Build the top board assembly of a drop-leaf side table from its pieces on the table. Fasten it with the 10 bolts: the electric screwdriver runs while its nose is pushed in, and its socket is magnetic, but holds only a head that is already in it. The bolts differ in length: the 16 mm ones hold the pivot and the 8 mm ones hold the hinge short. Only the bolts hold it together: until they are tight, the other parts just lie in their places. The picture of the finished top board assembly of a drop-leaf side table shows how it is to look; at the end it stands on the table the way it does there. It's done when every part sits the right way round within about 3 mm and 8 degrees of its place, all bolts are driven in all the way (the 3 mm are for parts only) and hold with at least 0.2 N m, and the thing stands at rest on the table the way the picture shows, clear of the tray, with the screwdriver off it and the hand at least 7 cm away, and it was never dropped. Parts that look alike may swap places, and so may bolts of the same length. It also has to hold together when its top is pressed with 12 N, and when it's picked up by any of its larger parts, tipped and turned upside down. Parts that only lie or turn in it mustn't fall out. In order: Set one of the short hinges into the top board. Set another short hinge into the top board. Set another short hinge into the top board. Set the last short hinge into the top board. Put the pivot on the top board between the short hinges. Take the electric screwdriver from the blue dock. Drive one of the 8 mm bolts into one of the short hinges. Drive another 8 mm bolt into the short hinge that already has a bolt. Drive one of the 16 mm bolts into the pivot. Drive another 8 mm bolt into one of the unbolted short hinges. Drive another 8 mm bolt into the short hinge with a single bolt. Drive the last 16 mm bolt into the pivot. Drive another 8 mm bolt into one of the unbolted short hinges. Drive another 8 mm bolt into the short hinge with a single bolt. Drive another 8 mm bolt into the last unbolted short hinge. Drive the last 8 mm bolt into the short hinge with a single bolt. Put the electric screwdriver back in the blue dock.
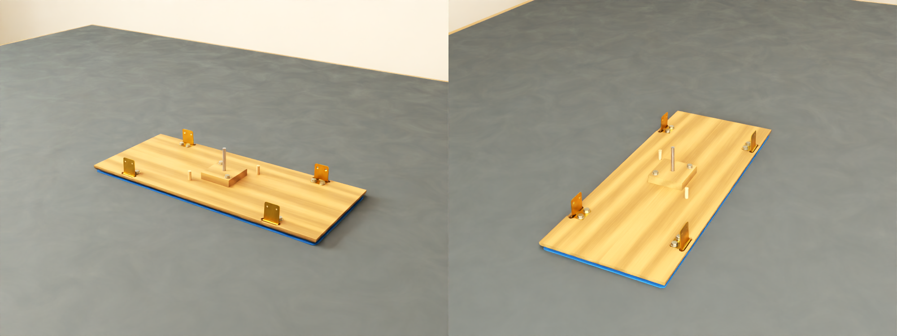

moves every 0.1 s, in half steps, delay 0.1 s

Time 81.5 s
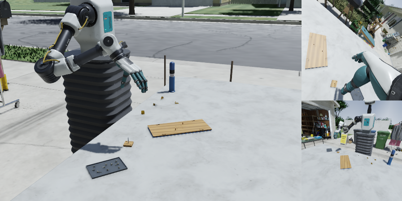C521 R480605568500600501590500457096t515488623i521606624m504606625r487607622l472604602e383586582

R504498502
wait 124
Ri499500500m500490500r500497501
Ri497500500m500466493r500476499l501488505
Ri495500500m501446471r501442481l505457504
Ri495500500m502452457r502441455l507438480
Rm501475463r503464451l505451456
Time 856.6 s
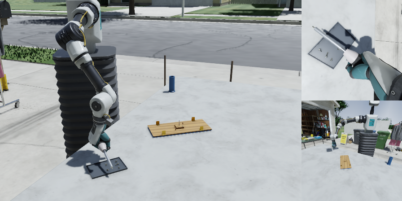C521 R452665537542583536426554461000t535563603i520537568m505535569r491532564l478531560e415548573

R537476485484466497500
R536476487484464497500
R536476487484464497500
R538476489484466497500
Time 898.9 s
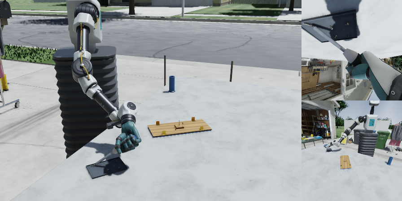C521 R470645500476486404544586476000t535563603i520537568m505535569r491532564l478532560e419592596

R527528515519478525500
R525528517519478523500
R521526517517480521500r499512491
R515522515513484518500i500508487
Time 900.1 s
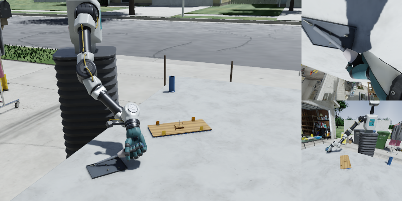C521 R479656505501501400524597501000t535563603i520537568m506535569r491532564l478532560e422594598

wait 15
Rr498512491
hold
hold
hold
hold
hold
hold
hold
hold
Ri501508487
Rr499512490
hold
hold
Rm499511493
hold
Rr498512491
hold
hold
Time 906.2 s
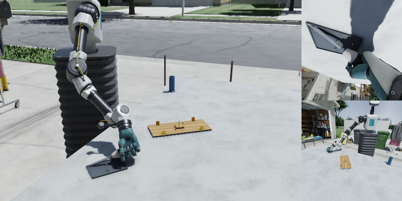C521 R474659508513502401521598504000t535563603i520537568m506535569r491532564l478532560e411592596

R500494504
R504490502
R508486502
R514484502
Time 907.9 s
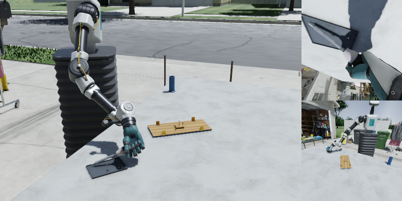C521 R479656508513501401522597504000t535563603i520537568m505535569r491532564l478531560e414592595

hold
hold
hold
hold
hold
hold
Rm500510492
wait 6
Rr499512491
hold
Ri501508487
hold
hold
hold
hold
hold
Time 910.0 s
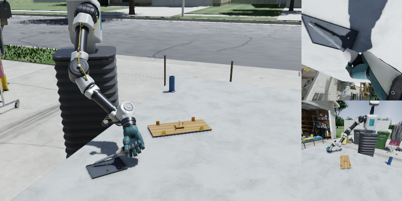C521 R479656508513501401522597504000t535563603i520537568m505535569r491532564l478531560e414592595

Rm499511493
Rl501508488
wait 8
Ri500509487
hold
hold
hold
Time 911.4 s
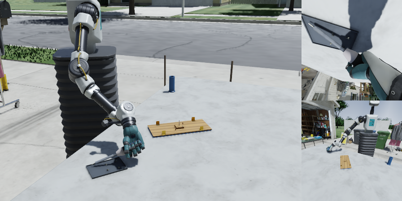C521 R479656508513501401522597504000t535563603i520537568m505535569r491532564l478532560e414592595

Rm500510492
hold
Rr498512491
R500488502
R500472502
R504458508502500498500
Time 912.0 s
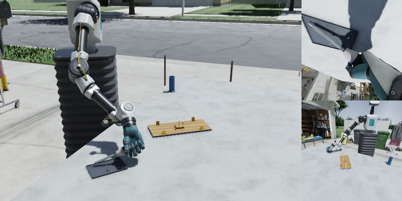C521 R479655508513501401522597504000t535563603i520537568m506535569r491532564l478532560e412590594

R517456527504500490500
R532458551507498480500
R547462572509498472500
R555464582511496468500
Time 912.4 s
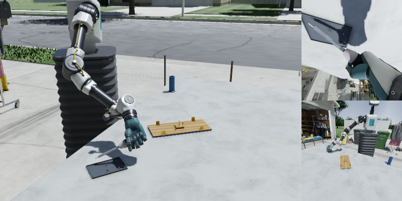C521 R483647515514503401532595507000t535563603i520537568m506535569r491532564l478532560e407584590

R557466586511496466500
R557466586511496464500
R555468584511498464500
R555468582511496464500
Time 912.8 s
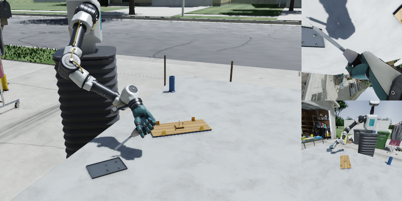C521 R495641533518507402554583515000t535563603i520537568m506535569r491532564l478532560e405585590

R555468582511496464500
R557466582511496466500
R557464582511496466500
R555464584511496464500
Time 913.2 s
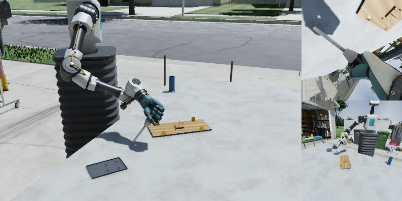C521 R507635549522509403573565522000t535563603i520537568m506535569r491532564l478532560e405592596

R555466584511496464500
R559464584509496466500
R559464584511496466500
R557464584511496464500
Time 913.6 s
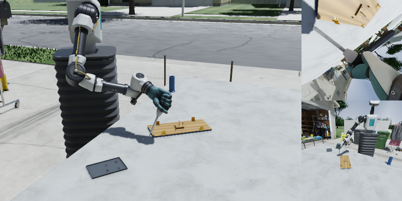C521 R519628567526510404586543528000t535563603i520537568m506535569r491532564l478532560e410602608

R557466586511496464500
R553472582509496466500m499511493
R546484570509496472500i501509488
R532500551507496480500
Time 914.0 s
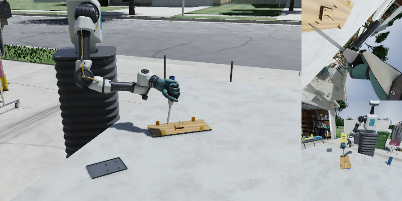C521 R531622584531510405593518532000t535563603i520537568m505535569r491532564l478532560e416610622

R517516527504498488500
R506522508
R500514500r499512491
hold
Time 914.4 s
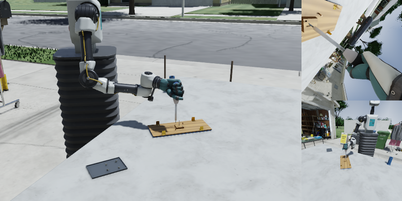C521 R535626589532509406594510533000t535563603i520537568m505535569r491532564l478532560e418611625

hold
hold
hold
Rl500507487
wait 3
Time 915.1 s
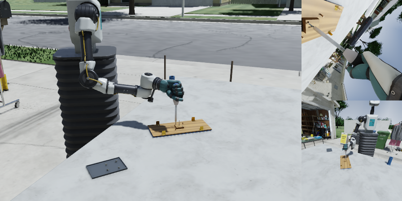C521 R535626589533509406594510533000t535563603i520537568m505535569r491532564l478531560e418611625

hold
hold
Rm500510492
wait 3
Rl501508488
hold
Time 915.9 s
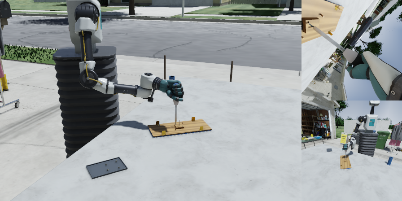C521 R535626589533509406594510533000t535563603i520537568m506534569r491532563l478532560e418611625

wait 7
Rm499511493
Rr498512491
Ri500509488
hold
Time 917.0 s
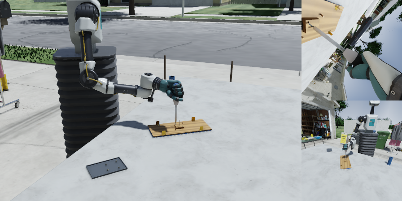C521 R535626589533509406594510533000t535563603i520537568m505535569r491532564l478532560e418611625

Rm500511493
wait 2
R500498502
R500498504500498500500
R500500504
hold
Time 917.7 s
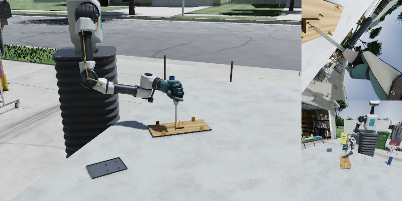C521 R535626589533509406593510534000t535563603i520537568m506535569r491532564l478532560e418611625

hold
R500498502
hold
Ri501509488r499512491
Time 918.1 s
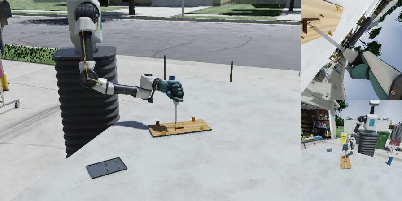C521 R535627589533509406593510534000t535563603i520537568m506535569r491532564l478532560e418611625

hold
R498498502
hold
hold
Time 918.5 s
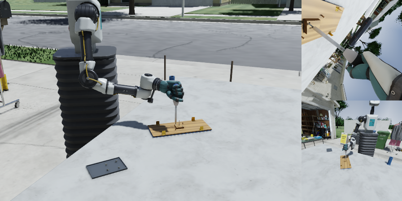C521 R535627589533509406593510534000t535563603i520537568m506535569r491532564l478532560e418611625

R500498502
hold
hold
Rm499510492
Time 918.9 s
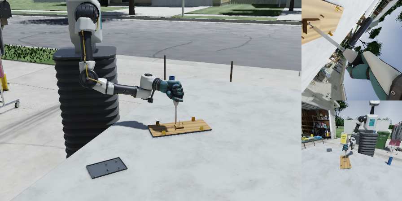C521 R535627589533509406593510534000t535563603i520537568m506535569r491532563l478532560e418611625

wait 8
Rm500511493r498512491
hold
hold
R502498506
R504498510
R504498510
R504492506
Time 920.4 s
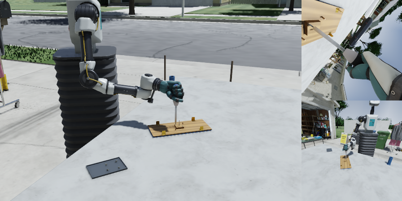C521 R535627590533509406593510534000t535563603i520537568m506535569r491532563l478532560e419611626

R502494502
R500496500
R498496500
Rr499512491
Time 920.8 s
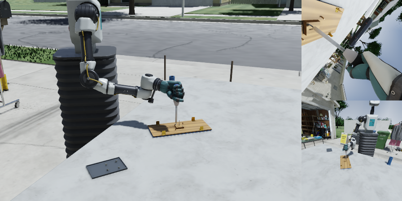C521 R535627590533509406593510534000t535563603i520537568m506535569r491532563l478532560e419611626

hold
R500496502
hold
hold
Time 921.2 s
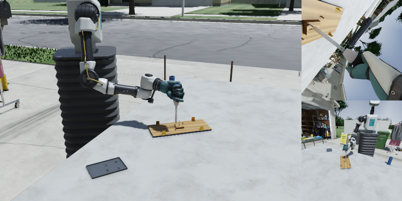C521 R535627590533509406593510534000t535563603i520537568m506535569r491532563l478532560e419611626

hold
hold
hold
hold
R498500502
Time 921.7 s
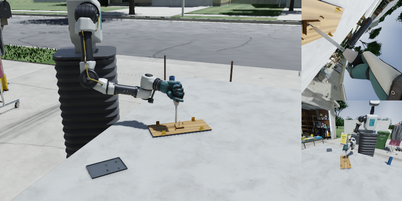C521 R535627590533509406593510534000t535563603i520537568m506535569r491532563l478532560e419611626

R498502502
hold
R500500502
R500500502
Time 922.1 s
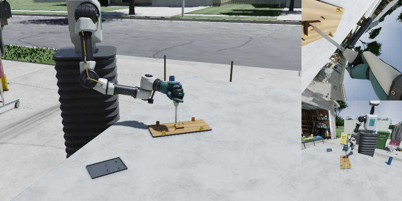C521 R535628590533509406593510534000t535563603i520537568m506535569r491532563l478532560e419611626

R500500502
Rm499510492
R500500502
hold
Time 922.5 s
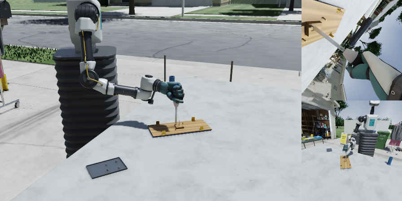C521 R535629590533509406593510534000t535563603i520537568m505534569r491532563l478532560e419611626

Ri500509488
R498496502
hold
hold
R500496502
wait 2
Rm500511493
hold
Ri501509488
R500498504
Rr498512492
hold
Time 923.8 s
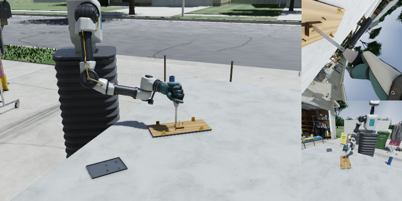C521 R535629590533509406593510534000t535563603i520537568m506535569r491532563l478532560e419611626

hold
Rr498512491
hold
hold
hold
hold
Rr499512491
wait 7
R500498502
R500500500m499510492
R498504498
R498504498
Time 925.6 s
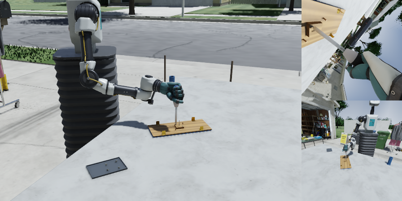C521 R535629589533509406593510534000t535563603i520537568m505535569r491532564l478532560e419611626

R500504500
hold
hold
hold
